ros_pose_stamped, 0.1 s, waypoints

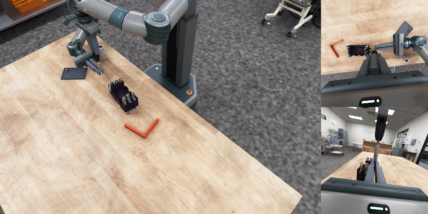R 602 82 152, 0 100 0, 100 0 0, 6. L 601 91 308, -2 0 -100, 0 -100 0, 29. Base. Camera 1005 968 1083, -41 -42 -81, -72 70 0
right_pose: {position: {x: 0.6021, y: 0.0816, z: 0.1520}, orientation: {x: -0.500, y: -0.500, z: -0.499, w: 0.500}}
right_gripper: {position: 0.0058}
left_pose: {position: {x: 0.6007, y: 0.0906, z: 0.3077}, orientation: {x: -1.000, y: -0.002, z: 0.008, w: 0.002}}
left_gripper: {position: 0.0288}
base: {forward: 0.0000, left: 0.0000, turn_left: 0.000}

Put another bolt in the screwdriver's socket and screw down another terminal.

right_pose: {position: {x: 0.6016, y: 0.0811, z: 0.1511}, orientation: {x: -0.502, y: -0.498, z: -0.500, w: 0.501}}
right_gripper: {position: 0.0069}
left_pose: {position: {x: 0.6004, y: 0.0902, z: 0.3074}, orientation: {x: -1.000, y: 0.003, z: 0.008, w: -0.001}}
left_gripper: {position: 0.0002}
base: {forward: -0.0003, left: -0.0008, turn_left: 0.000}
